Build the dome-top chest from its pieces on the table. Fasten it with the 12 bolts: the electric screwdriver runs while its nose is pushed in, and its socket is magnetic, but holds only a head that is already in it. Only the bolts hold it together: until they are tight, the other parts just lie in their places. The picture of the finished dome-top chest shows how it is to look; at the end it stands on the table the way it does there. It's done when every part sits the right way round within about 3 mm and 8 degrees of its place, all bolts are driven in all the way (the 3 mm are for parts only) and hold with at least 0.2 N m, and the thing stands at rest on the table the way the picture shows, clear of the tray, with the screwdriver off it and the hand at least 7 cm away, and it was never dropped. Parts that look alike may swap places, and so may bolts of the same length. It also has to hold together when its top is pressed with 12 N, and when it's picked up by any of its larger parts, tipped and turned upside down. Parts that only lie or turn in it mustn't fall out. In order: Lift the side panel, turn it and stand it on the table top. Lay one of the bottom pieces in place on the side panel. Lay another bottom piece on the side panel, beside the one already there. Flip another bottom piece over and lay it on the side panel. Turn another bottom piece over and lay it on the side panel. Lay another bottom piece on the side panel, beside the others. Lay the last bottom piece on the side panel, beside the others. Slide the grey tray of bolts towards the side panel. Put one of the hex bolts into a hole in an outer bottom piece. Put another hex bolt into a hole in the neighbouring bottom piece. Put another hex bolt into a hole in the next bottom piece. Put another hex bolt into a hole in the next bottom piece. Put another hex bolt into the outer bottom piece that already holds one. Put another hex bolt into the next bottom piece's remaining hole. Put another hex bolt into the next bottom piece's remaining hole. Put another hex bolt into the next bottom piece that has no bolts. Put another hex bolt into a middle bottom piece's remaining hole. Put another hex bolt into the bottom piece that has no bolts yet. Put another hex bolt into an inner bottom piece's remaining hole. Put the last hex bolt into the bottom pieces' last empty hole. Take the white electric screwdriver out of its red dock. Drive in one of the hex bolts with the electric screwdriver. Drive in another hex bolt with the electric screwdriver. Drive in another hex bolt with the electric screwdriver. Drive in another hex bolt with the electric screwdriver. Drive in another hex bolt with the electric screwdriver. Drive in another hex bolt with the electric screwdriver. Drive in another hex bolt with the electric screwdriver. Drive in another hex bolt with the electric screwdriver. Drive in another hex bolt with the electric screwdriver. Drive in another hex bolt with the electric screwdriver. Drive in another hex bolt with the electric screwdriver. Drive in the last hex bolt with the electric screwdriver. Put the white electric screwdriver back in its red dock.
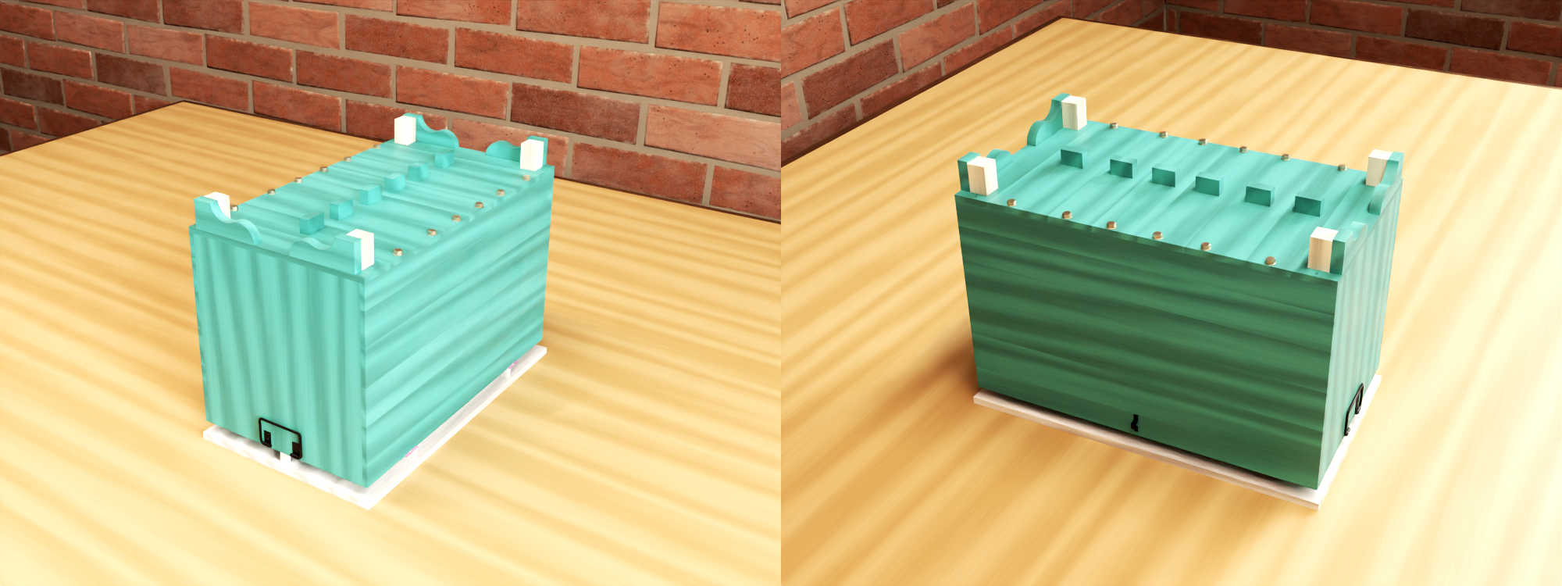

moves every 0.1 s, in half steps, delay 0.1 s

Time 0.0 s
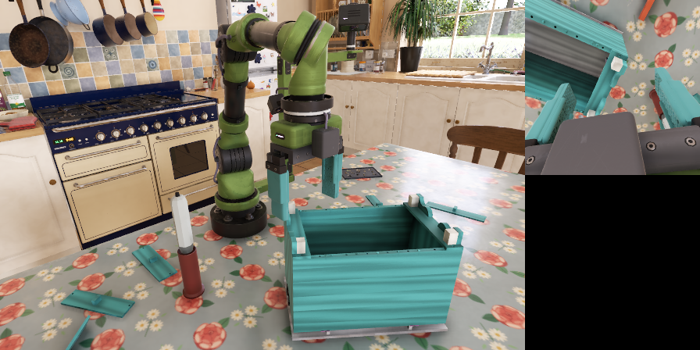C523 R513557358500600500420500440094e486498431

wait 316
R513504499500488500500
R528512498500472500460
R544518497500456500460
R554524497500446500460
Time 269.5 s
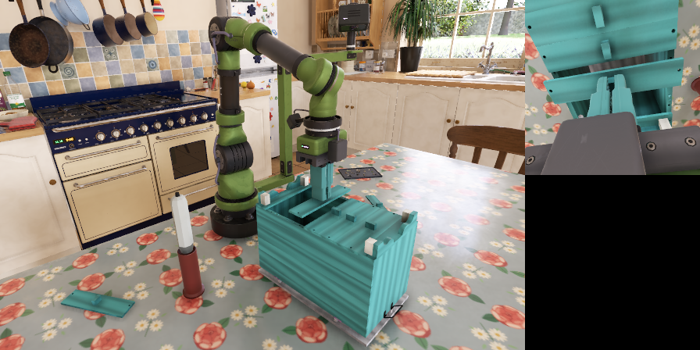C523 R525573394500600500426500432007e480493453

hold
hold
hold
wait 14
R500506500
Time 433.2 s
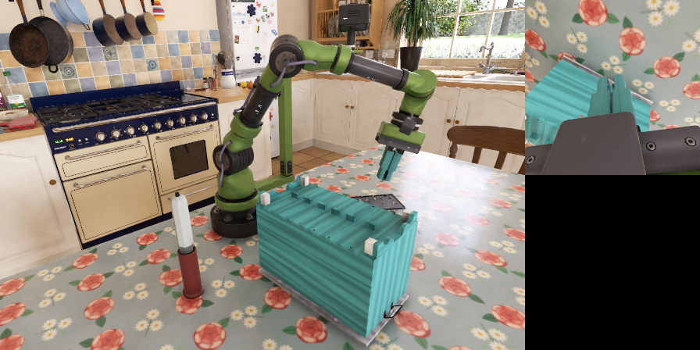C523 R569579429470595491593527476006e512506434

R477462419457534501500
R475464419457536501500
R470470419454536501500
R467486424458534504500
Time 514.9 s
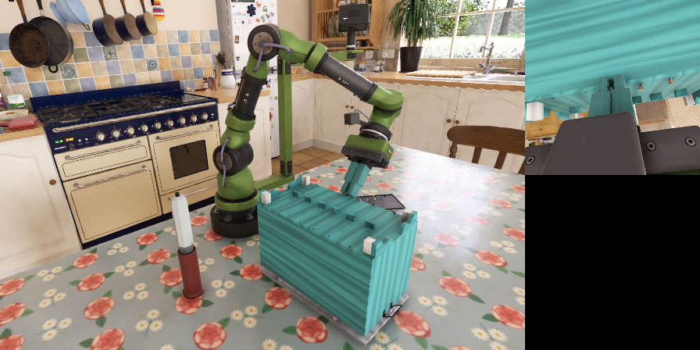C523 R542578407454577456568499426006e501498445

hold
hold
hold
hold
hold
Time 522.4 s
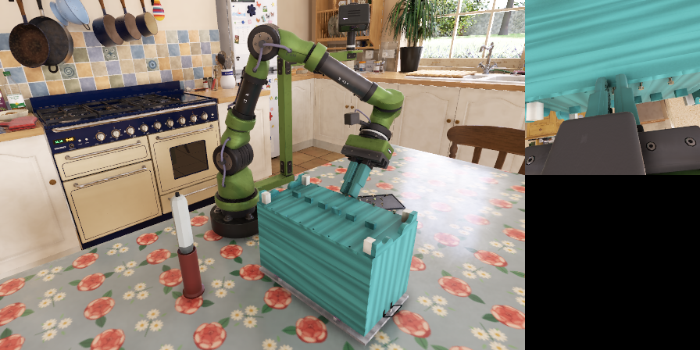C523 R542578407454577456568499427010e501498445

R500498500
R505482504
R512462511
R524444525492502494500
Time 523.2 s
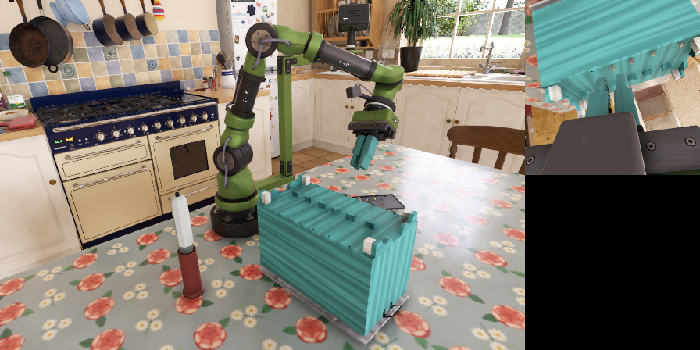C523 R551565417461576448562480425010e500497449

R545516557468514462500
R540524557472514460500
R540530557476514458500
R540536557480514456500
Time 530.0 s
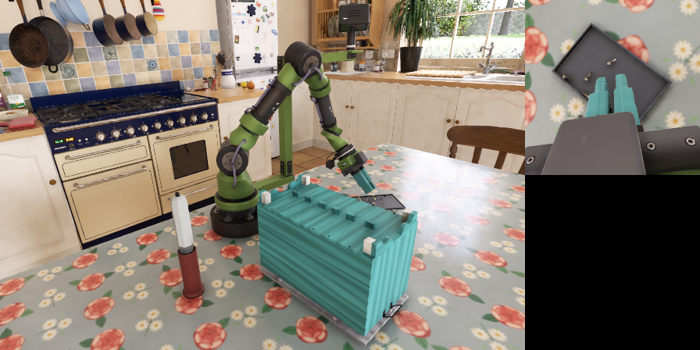C523 R582613481550577460437500422010e524509462

R500528500e521518498
R499526502
R499520502e519516491
R500512500
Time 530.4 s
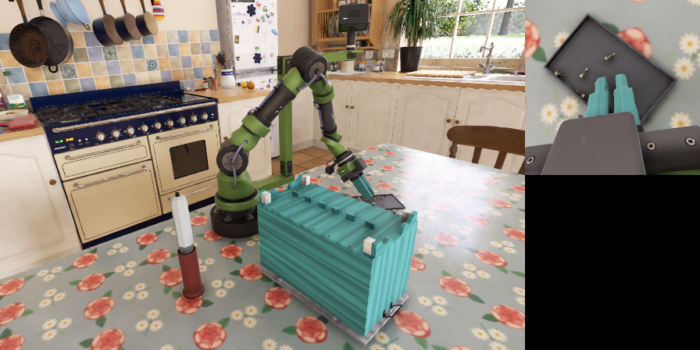C523 R581619481550577460438500422010e528513462

R500508500
R500506500
hold
R500502500
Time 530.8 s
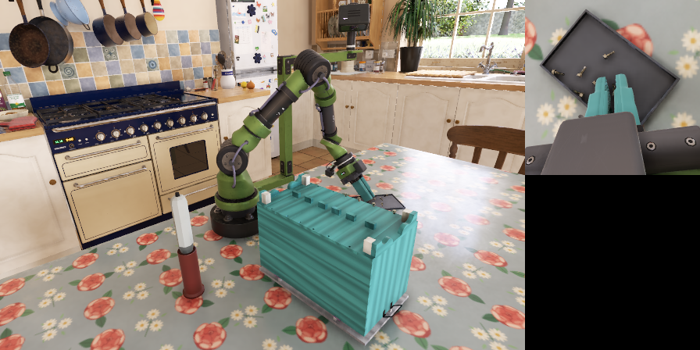C523 R581621481550577460438500422010e530515462

R500502500500500500490
hold
hold
hold
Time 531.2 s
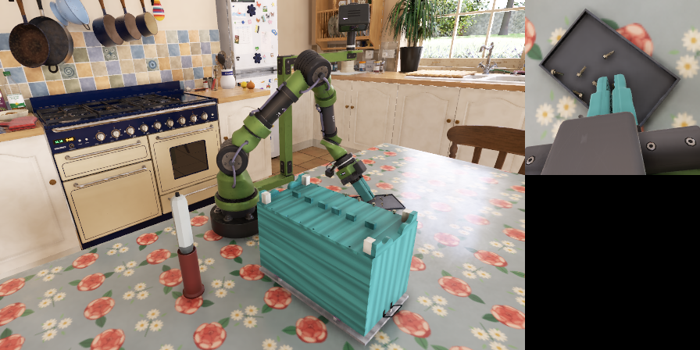C523 R581621481550577460438500422006e530515462

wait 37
R500498500
R500482500
R501460498
R500436490500504500500
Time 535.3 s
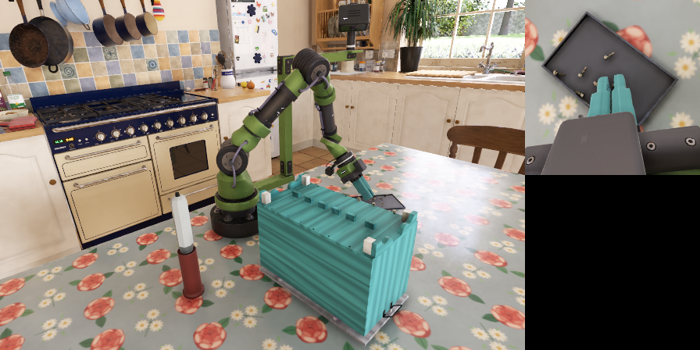C523 R581618481550577460438500422006e529514461

R494418478500508503500
R485414459504518505500
R476422438506526509500
R471432424507532510500
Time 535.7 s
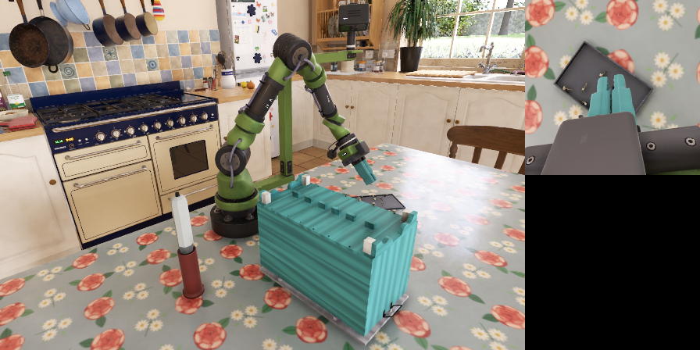C523 R579602474545579458431500428006e517504457

R467440419509536509500
R465446415510538510500
R464450414513538509500
R464452414514538508500
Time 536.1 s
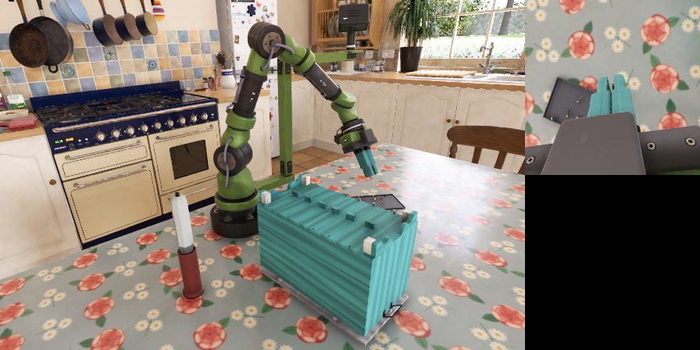C523 R573589457527585455415499448006e502497453

R462454413516538509500
R462458413518536506500
R461460414519536504500
R461462414520536503500
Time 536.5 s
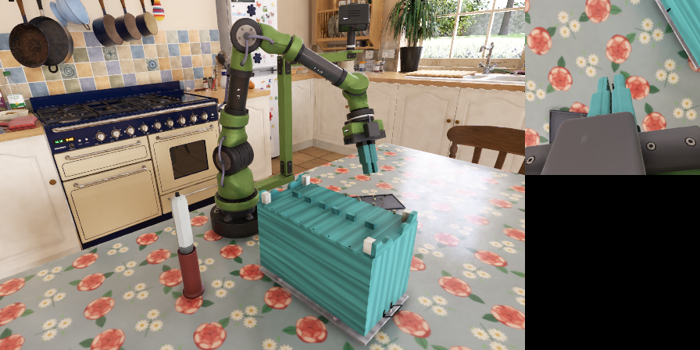C523 R565579438511591461404500472006e490494453

R460464416523534502500
R458466415526532499500
R459468413525532496500
R459472413526532494500
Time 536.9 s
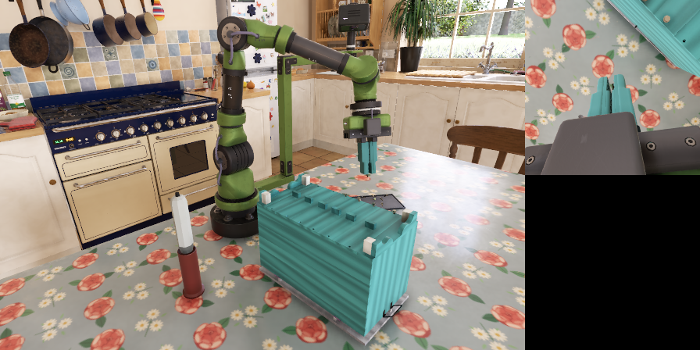C523 R556571419503597477400502497006e484493454

R458476415526530494500
R455480415528530493500
R455482413527530490500
R455486413527528487500
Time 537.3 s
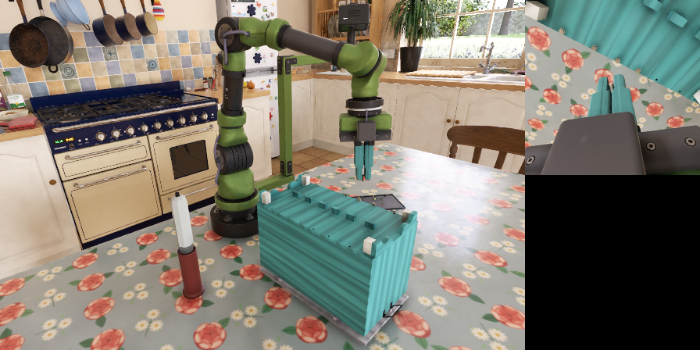C523 R548566401505600496402505521006e484493450

R454490414527528487500
R454494414527528487500e498516434
R454496414528528486500
R454500414527530483500
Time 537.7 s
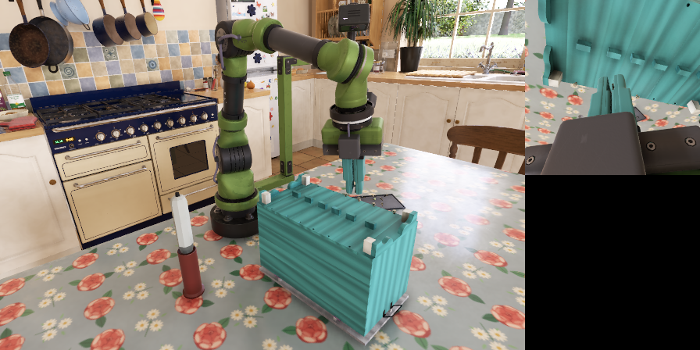C523 R538564382515598515410508542006e485495438

R455502415526530482500
R455506415526530482500
R457512416527530480500
R469528430530528480500
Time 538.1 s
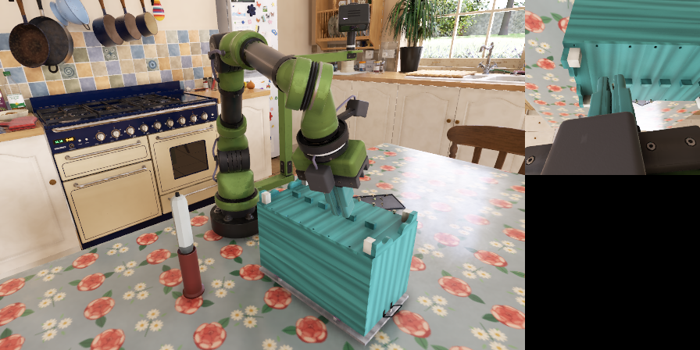C523 R529565363533590529422508563006e483502421

R482542450531524481500
R500544480527516487500
R514538505518506493500
R515524513508500499500
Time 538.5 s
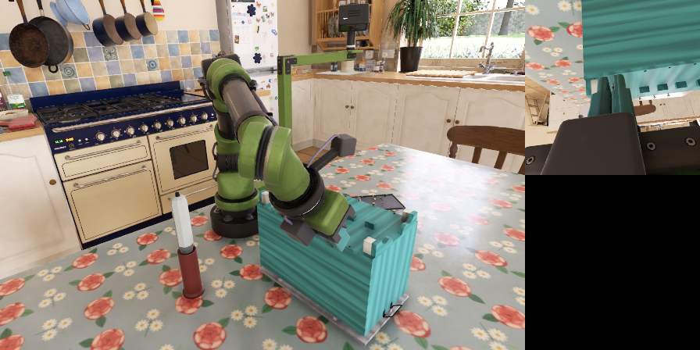C523 R526573355547578541433502574006e480512406

R507510508503500500500
hold
hold
hold
hold
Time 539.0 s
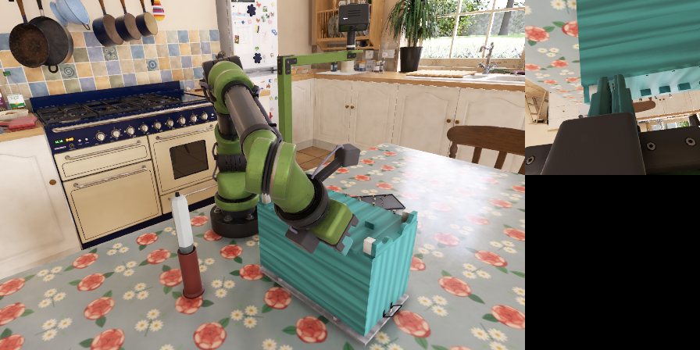C523 R527575356548577543433500574006e480513405

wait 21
R508502506
R515506513
R515508513
R507508508
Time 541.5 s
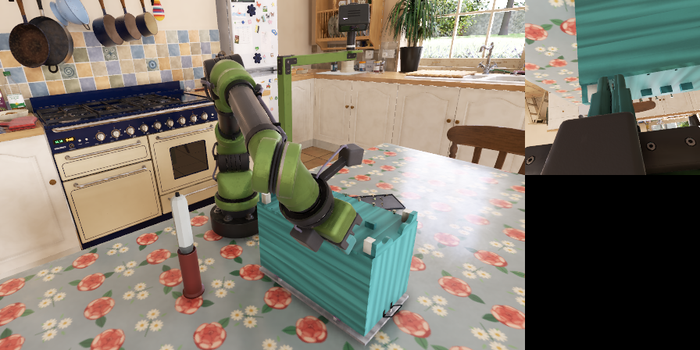C523 R530576358548577543433500574006e481512406

R502506504
R502506501
R500504500
hold
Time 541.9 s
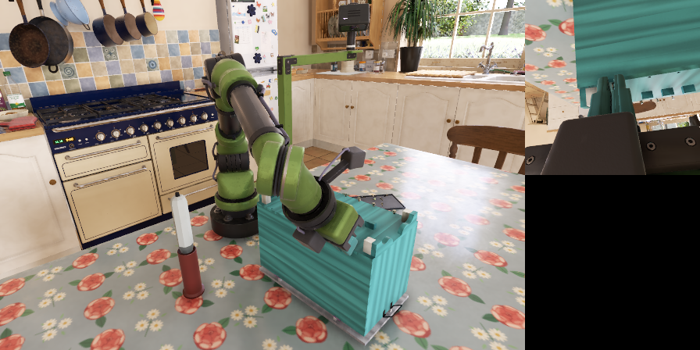C523 R530577359548577543433500574006e481512406

R500502500
R501502498
R503502500
R502502501
R500502503
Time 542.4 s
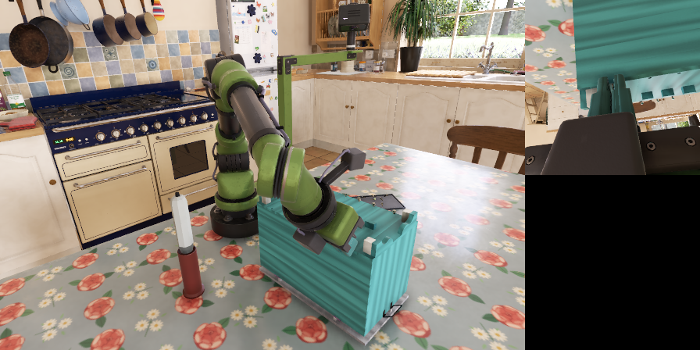C523 R530577359548577543433500574006e482512406

R499502502
hold
R498500499
R500500497
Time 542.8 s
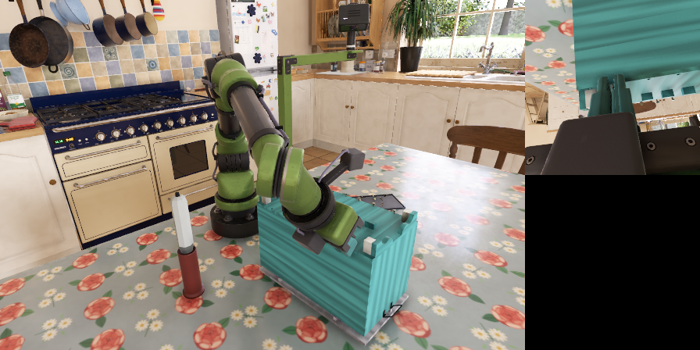C523 R530578359548577543433500574006e481512406

R501500496
R501502498
R503502500
R502500501
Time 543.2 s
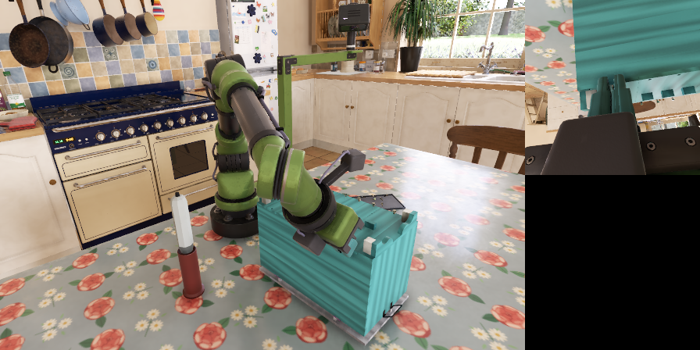C523 R530578359548577543433500574006e482513406

R500500503
R499500502
R496500499
R498502499
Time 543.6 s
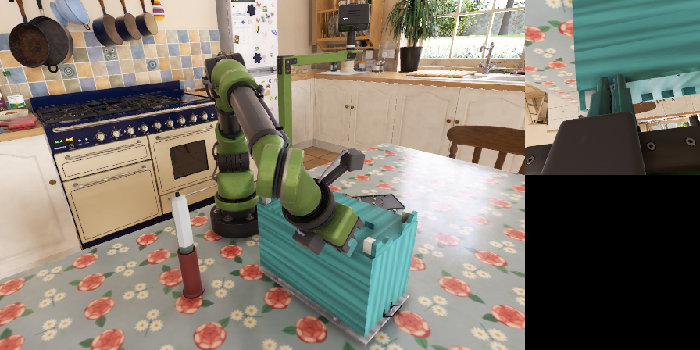C523 R530578359548577543433500574006e481512406

R500504500
R500504500
hold
hold
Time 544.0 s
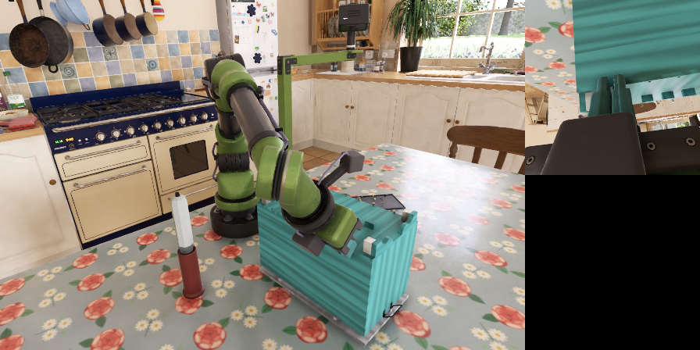C523 R530578359548577543433500574006e481512406

hold
hold
hold
hold
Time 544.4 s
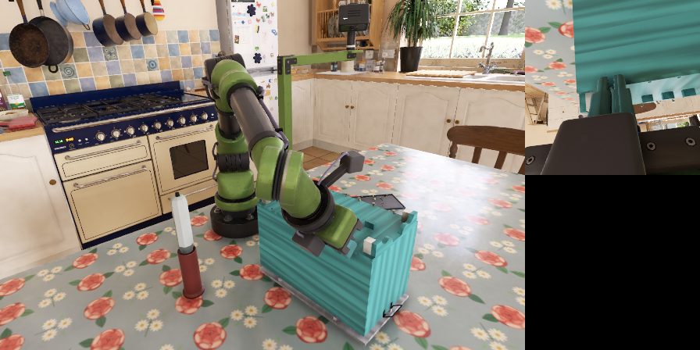C523 R530578359548577543433500574006e481512406

hold
hold
hold
hold
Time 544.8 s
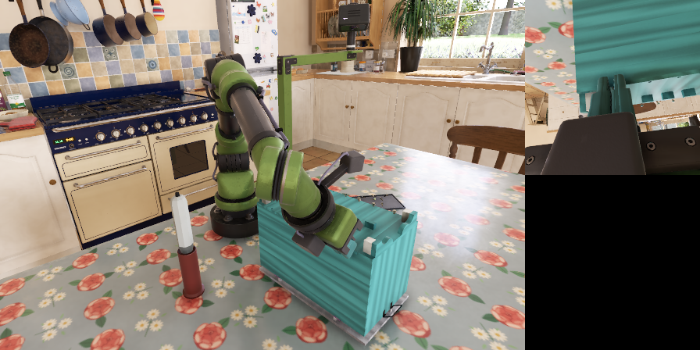C523 R530578359548577543433500574006e481512406

hold
hold
hold
hold
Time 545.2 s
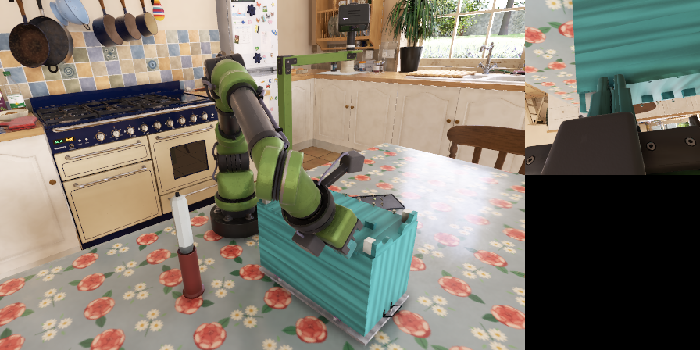C523 R530578359548577543433500574006e481512406

hold
hold
hold
hold
